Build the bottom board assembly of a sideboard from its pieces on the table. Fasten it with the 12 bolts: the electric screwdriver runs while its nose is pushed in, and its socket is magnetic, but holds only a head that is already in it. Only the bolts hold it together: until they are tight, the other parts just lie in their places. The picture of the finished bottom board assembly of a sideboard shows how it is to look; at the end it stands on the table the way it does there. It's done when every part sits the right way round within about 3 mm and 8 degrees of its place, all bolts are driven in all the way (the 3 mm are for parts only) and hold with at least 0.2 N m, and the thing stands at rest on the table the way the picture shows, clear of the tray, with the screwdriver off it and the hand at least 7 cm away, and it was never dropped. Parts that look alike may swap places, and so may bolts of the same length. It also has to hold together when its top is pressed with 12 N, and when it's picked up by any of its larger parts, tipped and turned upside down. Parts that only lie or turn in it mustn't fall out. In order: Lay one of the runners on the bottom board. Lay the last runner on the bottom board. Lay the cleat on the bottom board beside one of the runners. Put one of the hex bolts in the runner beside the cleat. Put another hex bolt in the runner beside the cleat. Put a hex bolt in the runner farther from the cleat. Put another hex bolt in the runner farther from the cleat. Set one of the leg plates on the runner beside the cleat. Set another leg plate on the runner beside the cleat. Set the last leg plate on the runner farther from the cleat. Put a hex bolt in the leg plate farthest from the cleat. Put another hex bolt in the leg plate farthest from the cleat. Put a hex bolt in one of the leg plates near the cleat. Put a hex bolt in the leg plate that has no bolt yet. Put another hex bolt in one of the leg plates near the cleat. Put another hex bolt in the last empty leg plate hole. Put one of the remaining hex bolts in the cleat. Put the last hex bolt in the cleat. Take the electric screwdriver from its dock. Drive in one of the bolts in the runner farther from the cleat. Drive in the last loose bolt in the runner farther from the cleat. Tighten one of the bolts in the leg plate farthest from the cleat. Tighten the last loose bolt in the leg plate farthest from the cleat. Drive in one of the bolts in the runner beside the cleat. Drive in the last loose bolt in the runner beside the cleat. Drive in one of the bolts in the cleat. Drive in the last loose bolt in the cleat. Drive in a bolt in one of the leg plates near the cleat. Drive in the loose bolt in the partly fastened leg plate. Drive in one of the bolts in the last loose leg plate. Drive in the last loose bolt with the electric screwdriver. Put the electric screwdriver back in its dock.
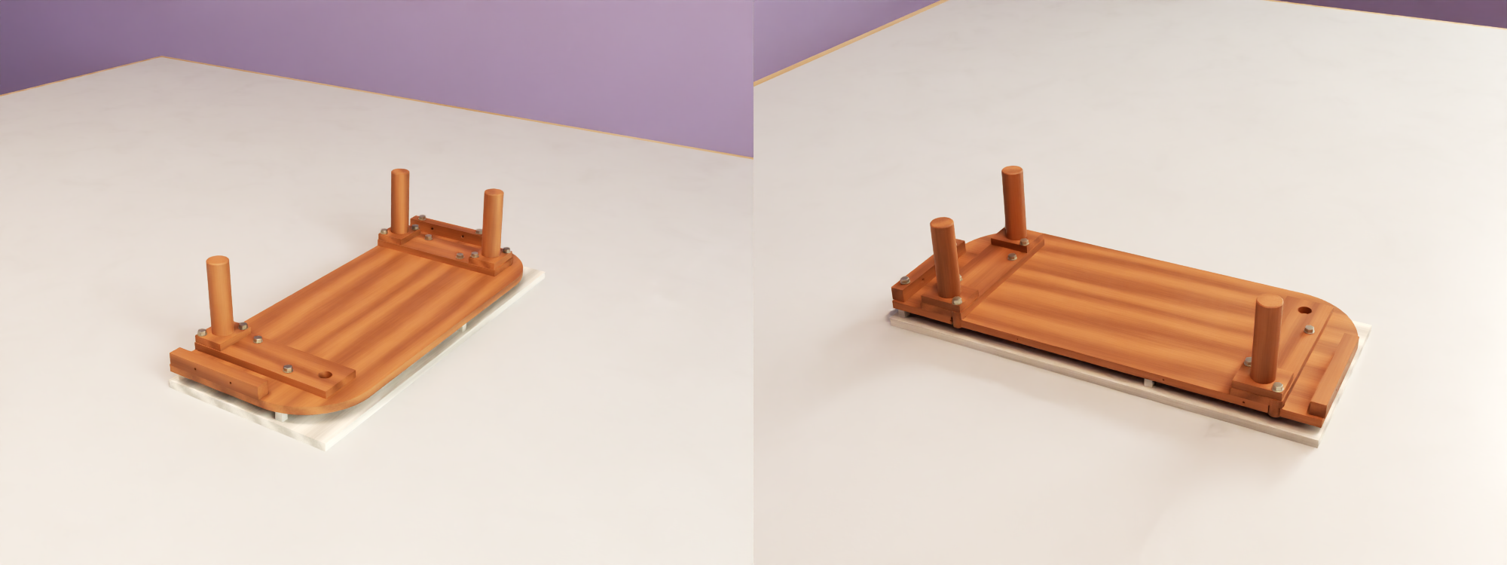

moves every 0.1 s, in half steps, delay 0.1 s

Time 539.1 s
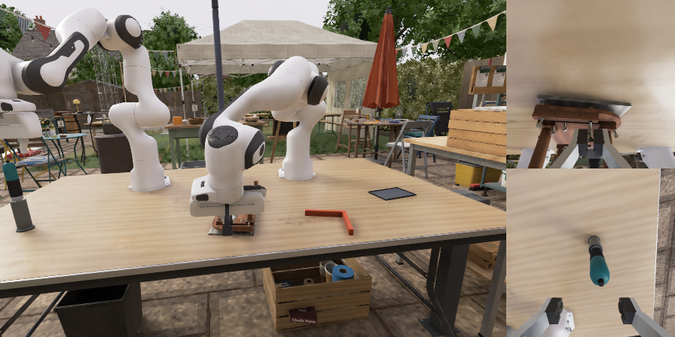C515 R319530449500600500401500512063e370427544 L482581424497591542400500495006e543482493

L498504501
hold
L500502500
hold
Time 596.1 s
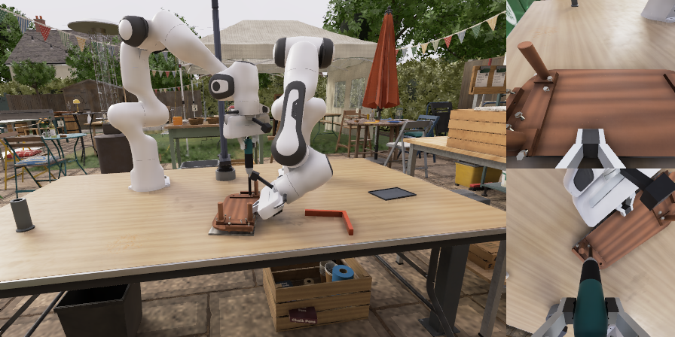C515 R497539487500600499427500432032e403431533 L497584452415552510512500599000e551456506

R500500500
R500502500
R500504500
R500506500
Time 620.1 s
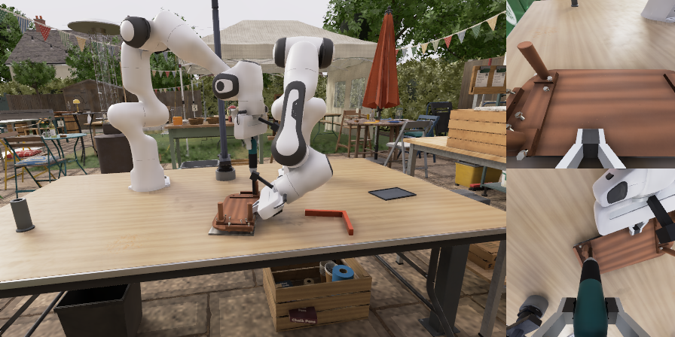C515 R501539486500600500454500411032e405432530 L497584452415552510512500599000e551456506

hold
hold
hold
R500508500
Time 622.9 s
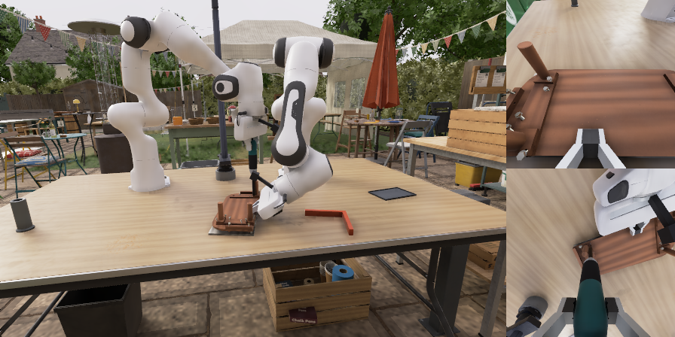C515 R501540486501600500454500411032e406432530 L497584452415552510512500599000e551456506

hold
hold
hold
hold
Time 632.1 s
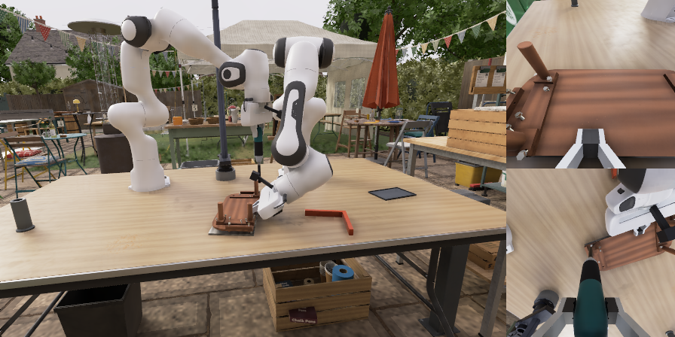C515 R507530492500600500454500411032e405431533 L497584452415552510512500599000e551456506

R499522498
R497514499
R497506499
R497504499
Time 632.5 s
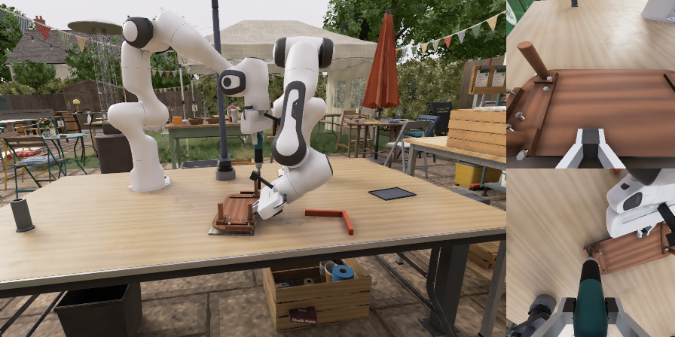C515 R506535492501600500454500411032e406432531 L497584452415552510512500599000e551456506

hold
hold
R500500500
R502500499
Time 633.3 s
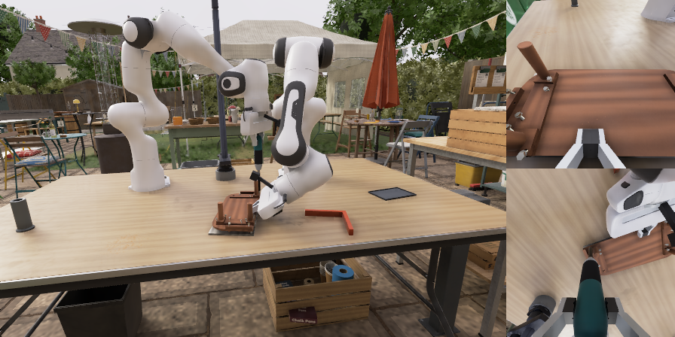C515 R506536492501600500454500411032e407432531 L497584452415552510512500599000e551456506

hold
R498500501
hold
R497500499
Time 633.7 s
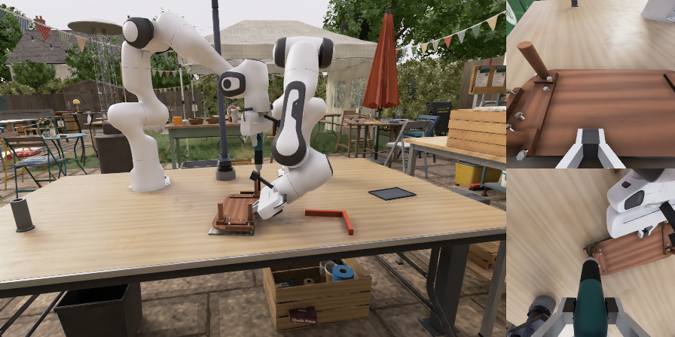C515 R506537492501600500454500411032e407432531 L497584452415552510512500599000e551456506

R499500498
R498500497
hold
R500500496
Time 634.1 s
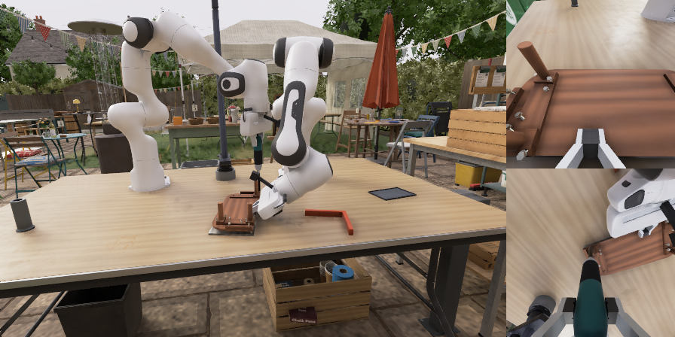C515 R506537492501600500454500411032e407432531 L497584452415552510512500599000e551456506

R500500496
hold
hold
R501500502
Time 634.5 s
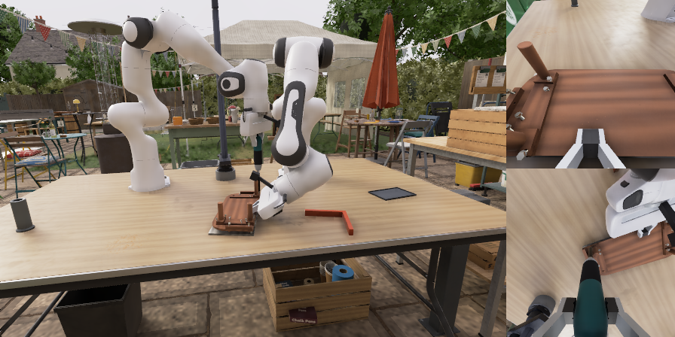C515 R506537491501600500454500411032e407433531 L497584452415552510512500599000e551456506

hold
R500500500
hold
hold
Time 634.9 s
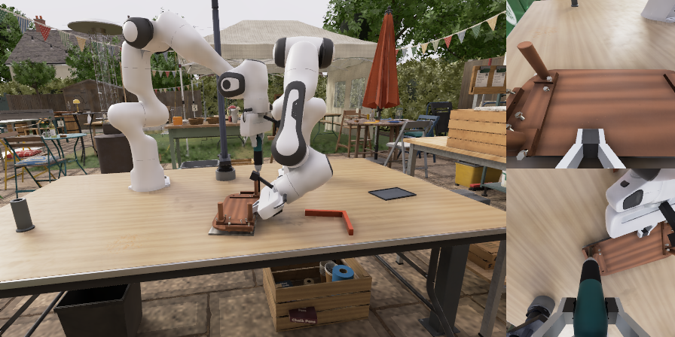C515 R506537491501600500454500411032e407433531 L497584452415552510512500599000e551456506

hold
hold
hold
hold
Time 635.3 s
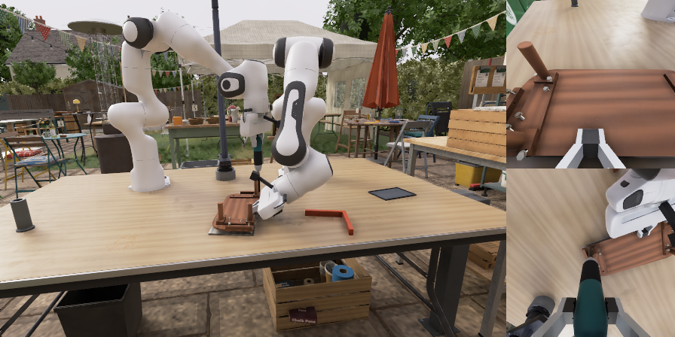C515 R506537491501600500454500411032e407433531 L497584452415552510512500599000e551456506

hold
hold
hold
hold
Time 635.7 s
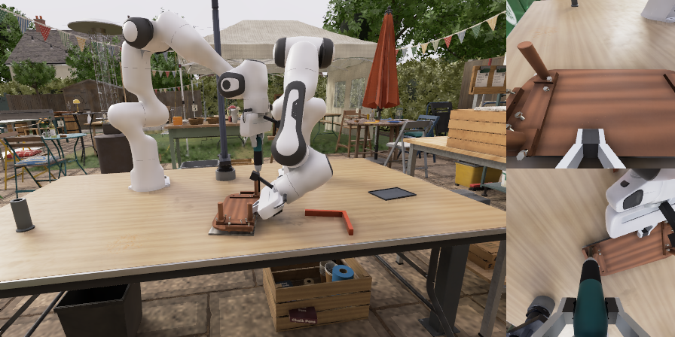C515 R506537491501600500454500411032e407433531 L497584452415552510512500599000e551456506

R500500500
R500502500
R500504500
R500506500
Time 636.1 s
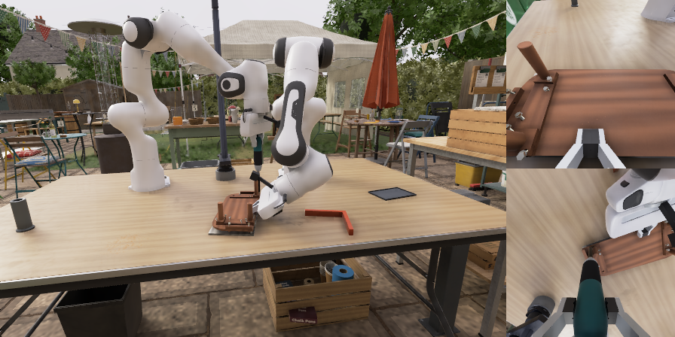C515 R506537491501600500454500411032e407433531 L497584452415552510512500599000e551456506

R500508500
R500508500
R500508500
hold
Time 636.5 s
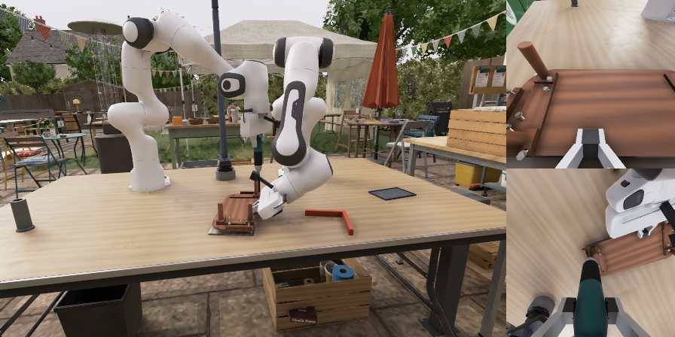C515 R506538491500600500454500411032e407433530 L497584452415552510512500599000e551456506

R498508501
hold
hold
R500508500
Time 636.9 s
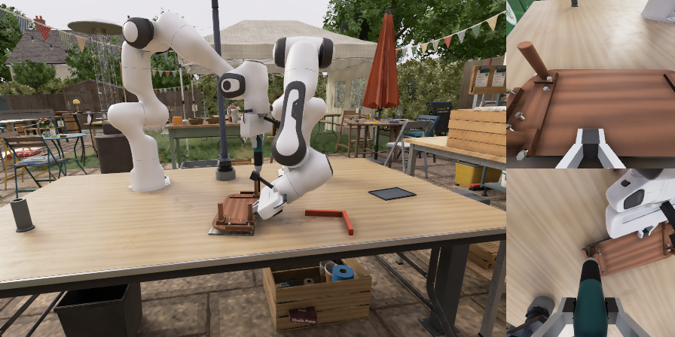C515 R506538491500600500454500411032e407433530 L497584452415552510512500599000e551456506

hold
hold
hold
hold
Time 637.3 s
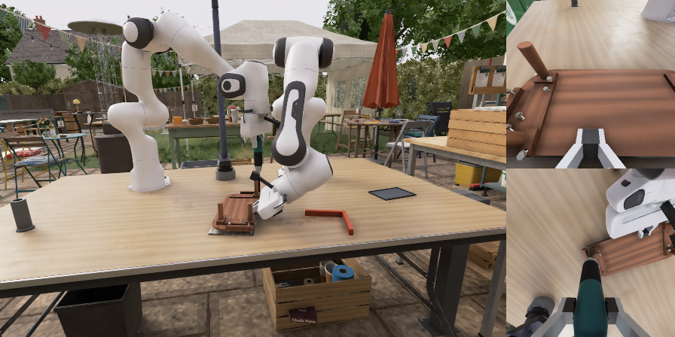C515 R506538491500600500454500411032e407433530 L497584452415552510512500599000e551456506

hold
hold
hold
R500508500
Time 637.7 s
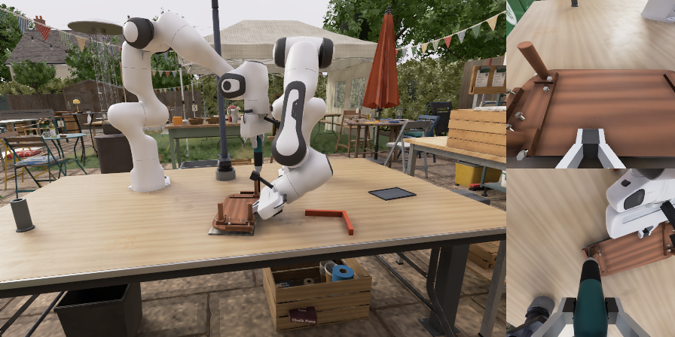C515 R506538491500600500454500411032e407433530 L497584452415552510512500599000e551456506

hold
hold
R499508498
hold
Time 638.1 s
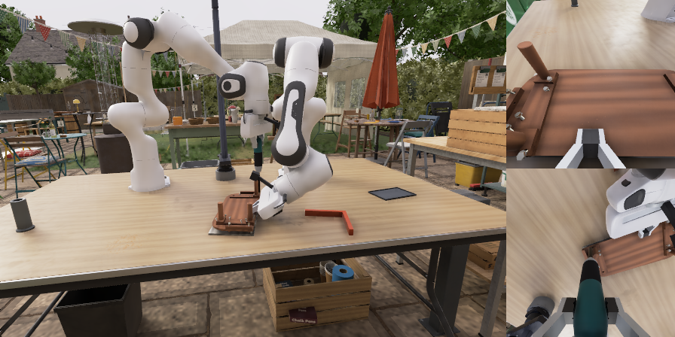C515 R506538491500600500454500411032e408433530 L497584452415552510512500599000e551456506

R498508501
hold
hold
hold
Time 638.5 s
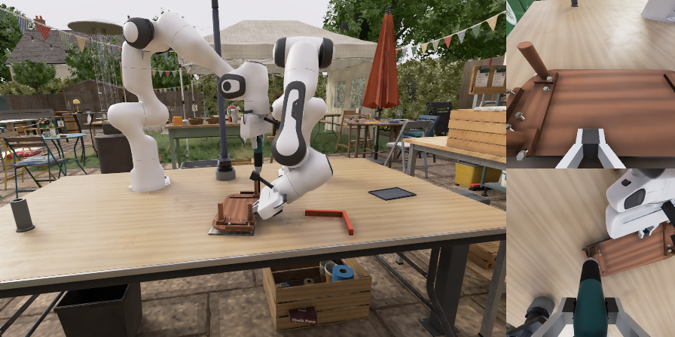C515 R506539491500600500454500411032e408433530 L497584452415552510512500599000e551456506

hold
hold
hold
R497508499
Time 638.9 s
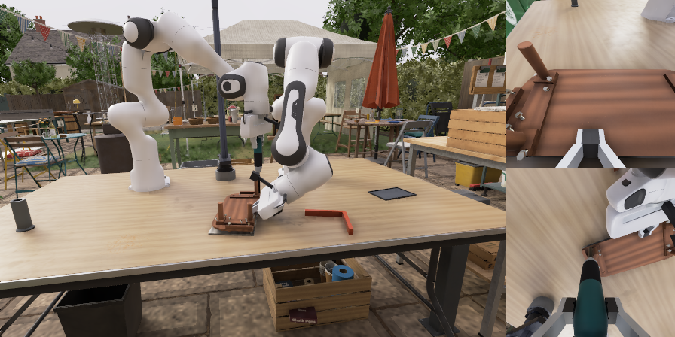C515 R506539491500600500454500411032e408433530 L497584452415552510512500599000e551456506

hold
hold
R500508500
hold
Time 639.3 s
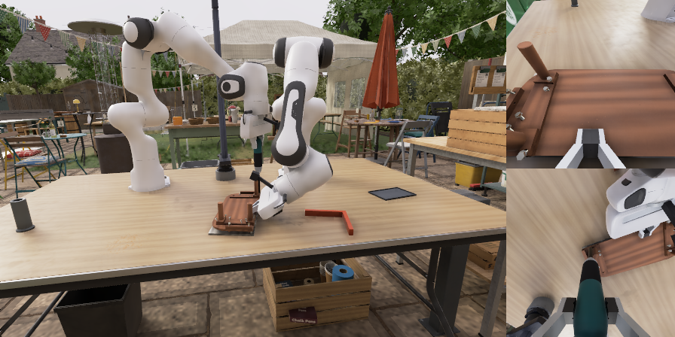C515 R506539491501600500454500411032e407433530 L497584452415552510512500599000e551456506

hold
R498508501
hold
hold
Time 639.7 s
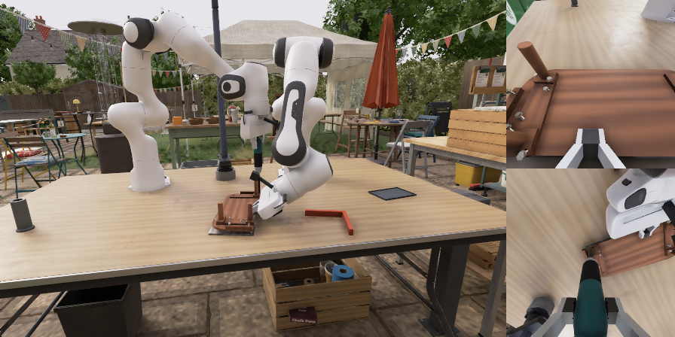C515 R506539491500600500454500411032e408433530 L497584452415552510512500599000e551456506

hold
hold
hold
R500508500
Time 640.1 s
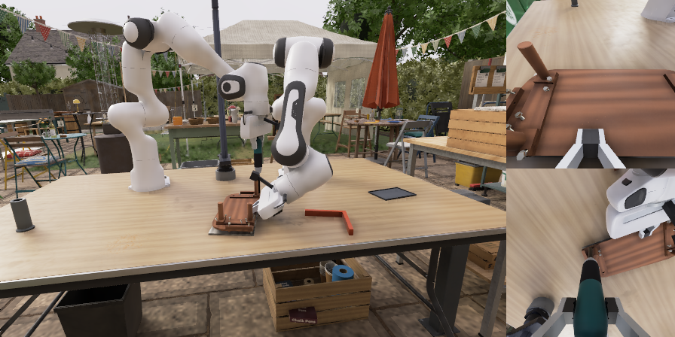C515 R506539491501600500454500411032e408433530 L497584452415552510512500599000e551456506

hold
hold
hold
hold
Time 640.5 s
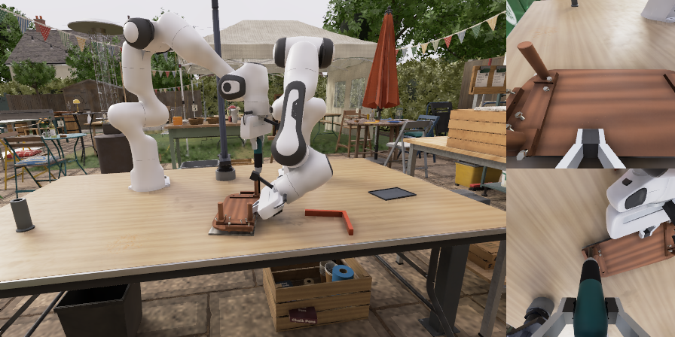C515 R506539491500600500454500411032e408433530 L497584452415552510512500599000e551456506

hold
hold
hold
R498508501
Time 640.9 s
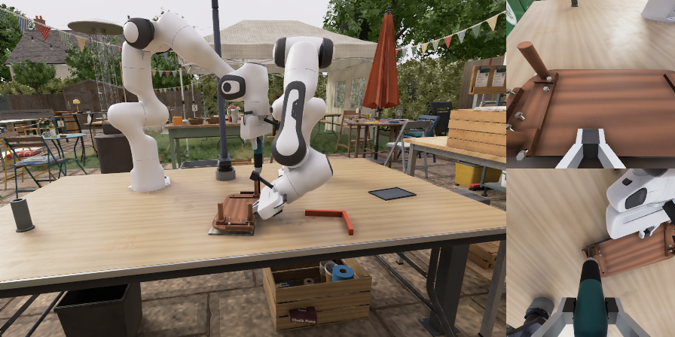C515 R506539491500600500454500411031e408433530 L497584452415552510512500599000e551456506

R498508501500502500500
hold
hold
hold
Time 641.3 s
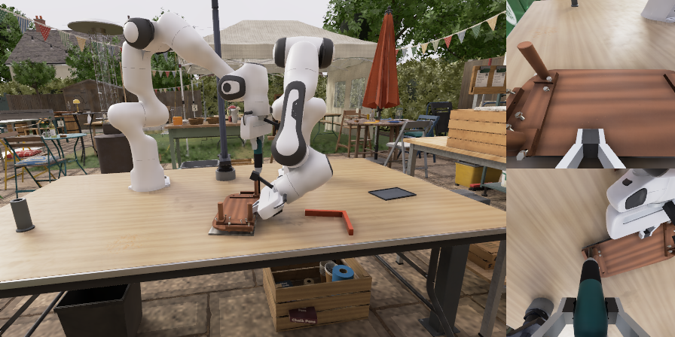C515 R506540491501600499454500411032e408433530 L497584452415552510512500599000e551456506

hold
hold
hold
hold
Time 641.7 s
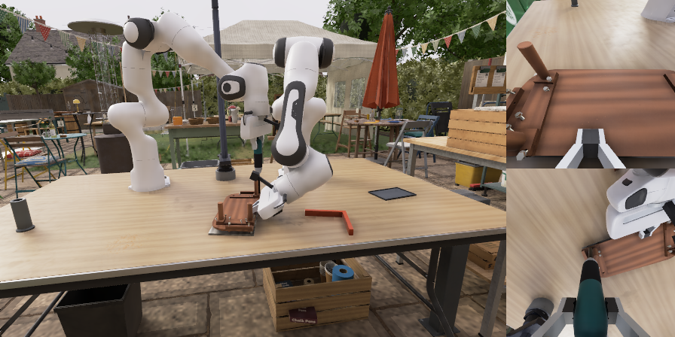C515 R506540491501600499454500411032e408433530 L497584452415552510512500599000e551456506

hold
hold
hold
hold
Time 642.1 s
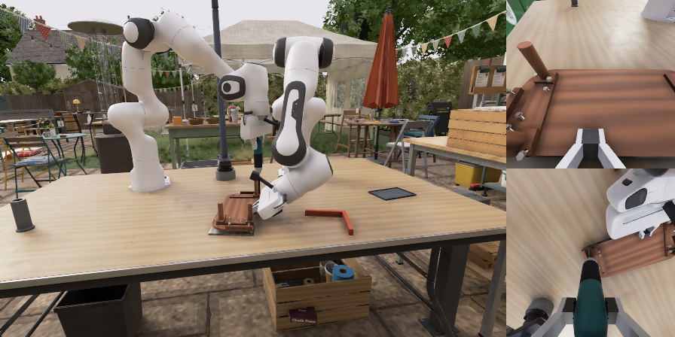C515 R506540491501600499454500411032e408433530 L497584452415552510512500599000e551456506

hold
hold
hold
hold
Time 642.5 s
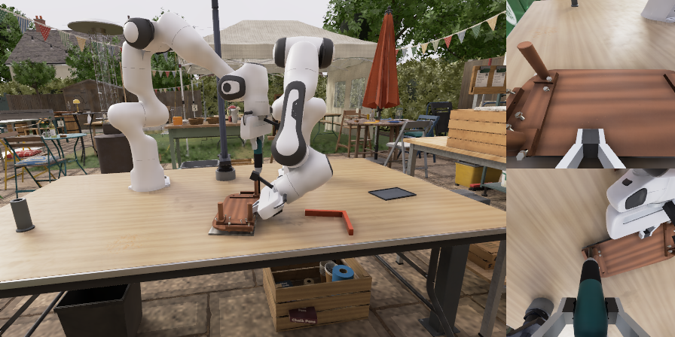C515 R506540491501600499454500411032e408433530 L497584452415552510512500599000e551456506

hold
hold
hold
hold
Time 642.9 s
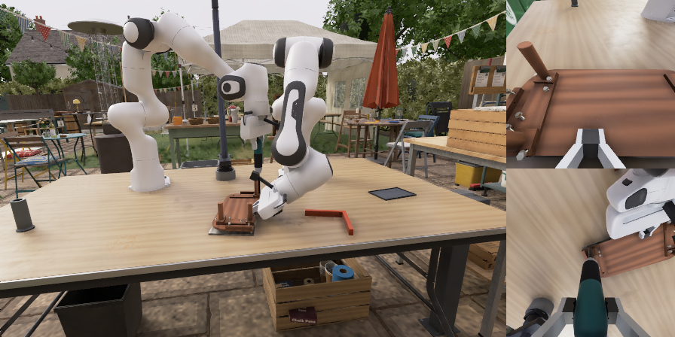C515 R506540491501600499454500411032e408433530 L497584452415552510512500599000e551456506

hold
hold
hold
hold
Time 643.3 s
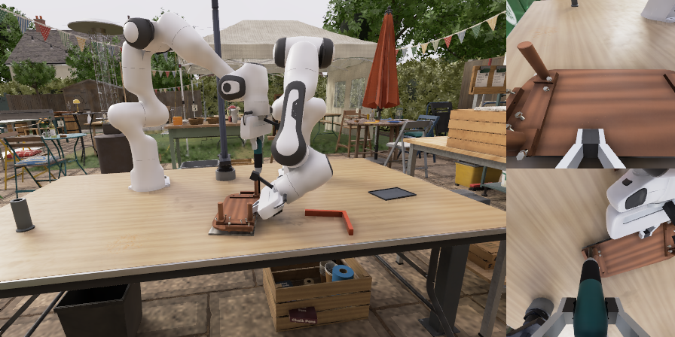C515 R506540491501600499454500411032e408433530 L497584452415552510512500599000e551456506

hold
hold
hold
hold
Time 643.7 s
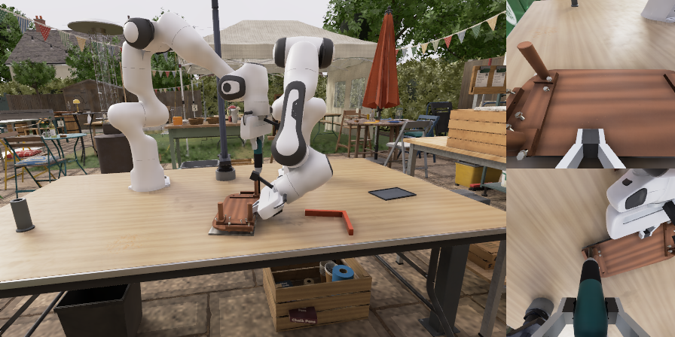C515 R506540491501600499454500411032e408433530 L497584452415552510512500599000e551456506

hold
hold
hold
hold
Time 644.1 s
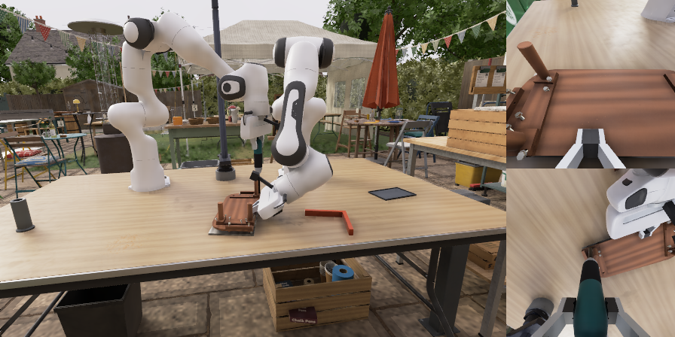C515 R506540491501600499454500411032e408433530 L497584452415552510512500599000e551456506

hold
hold
hold
hold
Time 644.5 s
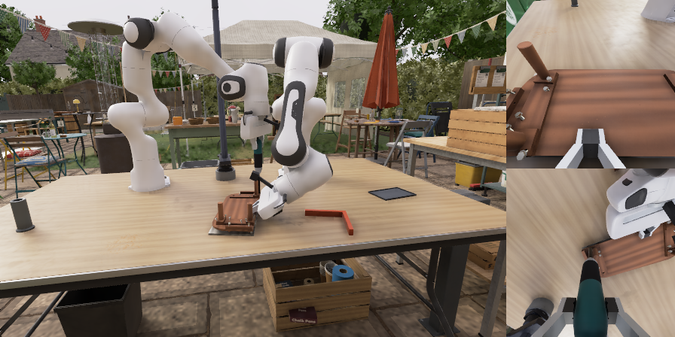C515 R506540491501600499454500411032e408433530 L497584452415552510512500599000e551456506

hold
hold
hold
hold
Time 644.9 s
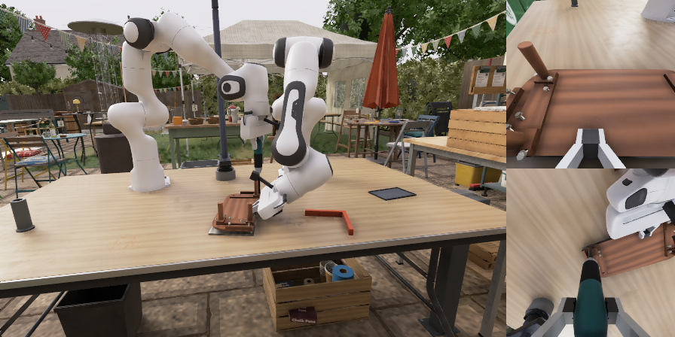C515 R506540491501600499454500411032e408433530 L497584452415552510512500599000e551456506

hold
hold
hold
hold
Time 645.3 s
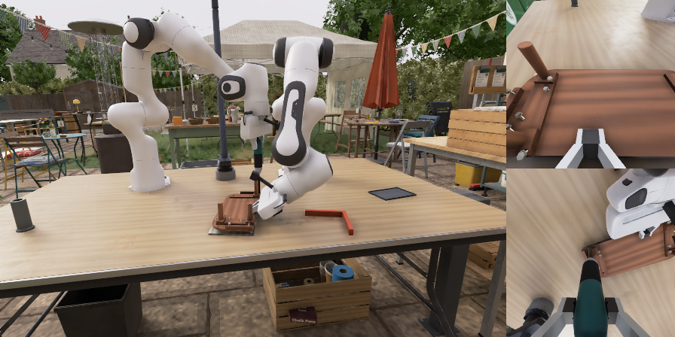C515 R506540491501600499454500411032e408433530 L497584452415552510512500599000e551456506

hold
hold
hold
hold
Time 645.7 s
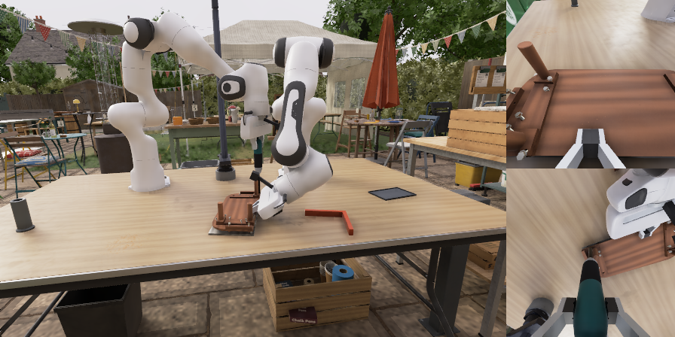C515 R506540491501600499454500411032e408433530 L497584452415552510512500599000e551456506

hold
hold
hold
hold
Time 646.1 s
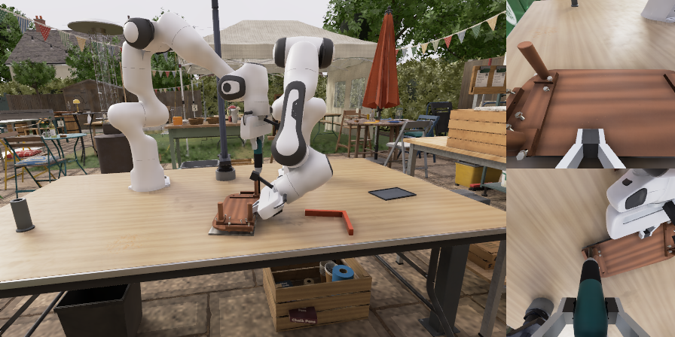C515 R506540491501600499454500411032e408433530 L497584452415552510512500599000e551456506

hold
hold
hold
hold
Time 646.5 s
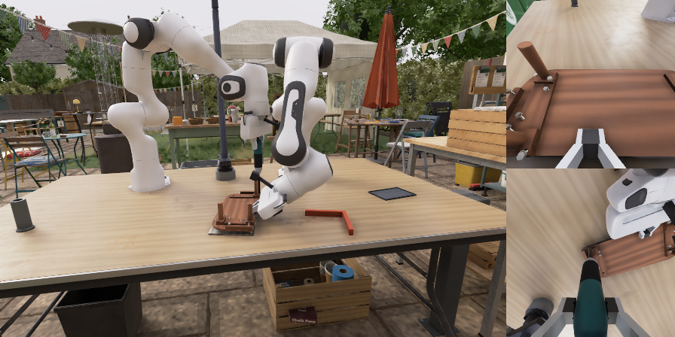C515 R506540491501600499454500411032e408433530 L497584452415552510512500599000e551456506

hold
hold
hold
hold
